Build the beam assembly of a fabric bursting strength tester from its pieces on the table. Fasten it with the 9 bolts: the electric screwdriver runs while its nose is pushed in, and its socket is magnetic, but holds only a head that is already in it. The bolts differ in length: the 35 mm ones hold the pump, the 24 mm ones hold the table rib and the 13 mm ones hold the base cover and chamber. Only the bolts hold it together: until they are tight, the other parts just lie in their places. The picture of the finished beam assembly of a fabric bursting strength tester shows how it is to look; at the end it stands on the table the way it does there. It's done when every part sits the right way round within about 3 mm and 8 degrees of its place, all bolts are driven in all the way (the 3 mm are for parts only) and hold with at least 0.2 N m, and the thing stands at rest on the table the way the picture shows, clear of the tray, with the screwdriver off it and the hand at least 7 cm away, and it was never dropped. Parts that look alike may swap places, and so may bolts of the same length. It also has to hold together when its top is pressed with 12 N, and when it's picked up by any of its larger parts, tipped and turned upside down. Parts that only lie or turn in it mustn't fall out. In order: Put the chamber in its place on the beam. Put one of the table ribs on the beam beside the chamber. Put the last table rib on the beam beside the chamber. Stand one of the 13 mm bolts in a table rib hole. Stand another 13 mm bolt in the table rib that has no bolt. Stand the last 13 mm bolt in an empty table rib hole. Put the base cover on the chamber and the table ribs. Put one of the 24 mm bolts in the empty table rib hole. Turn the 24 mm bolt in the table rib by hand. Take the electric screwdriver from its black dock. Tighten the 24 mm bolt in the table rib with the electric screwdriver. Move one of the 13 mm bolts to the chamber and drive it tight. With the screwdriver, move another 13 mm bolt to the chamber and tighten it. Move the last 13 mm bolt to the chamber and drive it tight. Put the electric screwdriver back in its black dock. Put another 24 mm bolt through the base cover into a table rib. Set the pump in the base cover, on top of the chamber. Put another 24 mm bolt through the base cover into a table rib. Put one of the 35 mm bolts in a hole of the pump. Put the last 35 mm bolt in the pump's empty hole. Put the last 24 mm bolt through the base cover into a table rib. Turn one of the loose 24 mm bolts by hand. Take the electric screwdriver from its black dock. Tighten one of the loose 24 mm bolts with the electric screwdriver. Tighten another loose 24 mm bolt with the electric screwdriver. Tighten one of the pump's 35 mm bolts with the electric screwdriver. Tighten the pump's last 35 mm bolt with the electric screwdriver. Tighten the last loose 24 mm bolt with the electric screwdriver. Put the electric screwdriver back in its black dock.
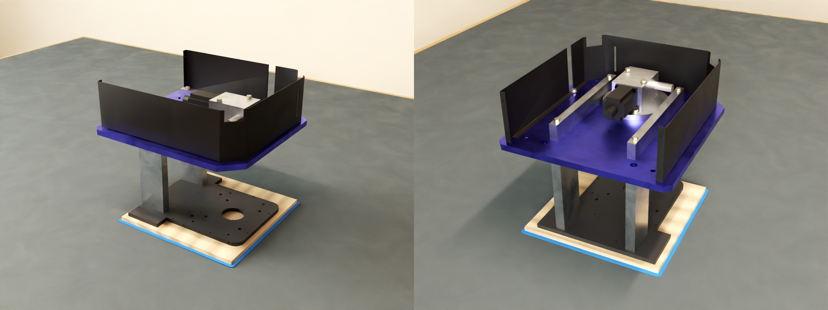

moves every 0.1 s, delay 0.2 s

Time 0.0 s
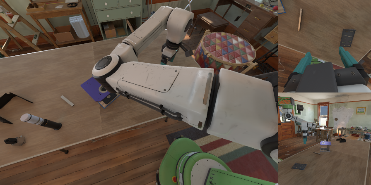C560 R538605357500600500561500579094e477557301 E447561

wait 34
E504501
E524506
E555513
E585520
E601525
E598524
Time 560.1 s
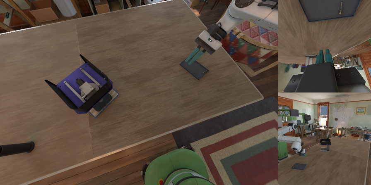C568 R567600332444572459565507425009e629539278 E480568

R550515503489502506500
R546516503491501504500
R537521503494500502500
R527523504
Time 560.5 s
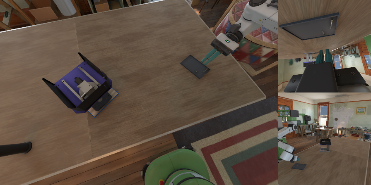C568 R588605334436559450562502422009e625542281 E480568

R515520503499500500500e485507513
R505514501
R500509500
R499506500
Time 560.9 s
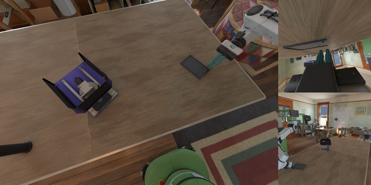C568 R596612335435557449562501422009e619546287 E480568

hold
hold
R500500500
hold
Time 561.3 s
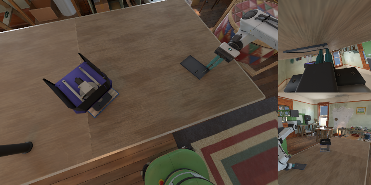C568 R596615335436557449562500422009e619547287 E480568

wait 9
R500500500
R500503500
R500505500
R500505500
R500505500
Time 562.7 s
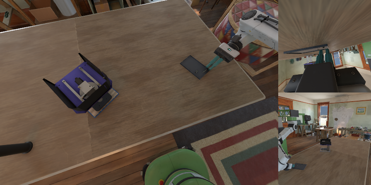C568 R596616335436557449562500422009e618548287 E480568

R500504500
R500504500
R500499500
R500499500
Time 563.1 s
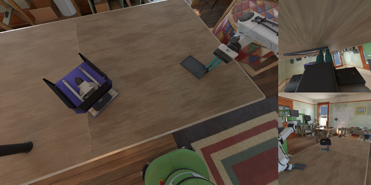C568 R596617335436557449562500422009e617549288 E480568

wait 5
R500499500
R500499501
R499499502
R498499502
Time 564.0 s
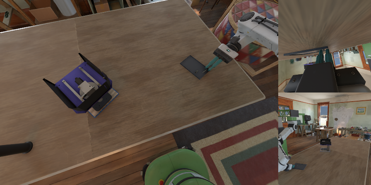C568 R596617335436557449562500422009e617549288 E480568

R498499502
R498500502
R499501501
R500503500
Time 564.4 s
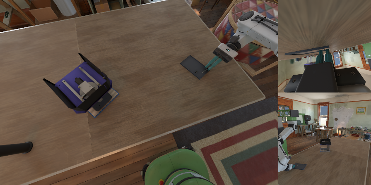C568 R595617336436557449562500422009e616549289 E480568

R501503500
R500502500500500500491
hold
hold
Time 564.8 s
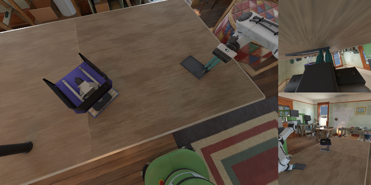C568 R595618336436557449562500422009e615549289 E480568

hold
hold
hold
hold
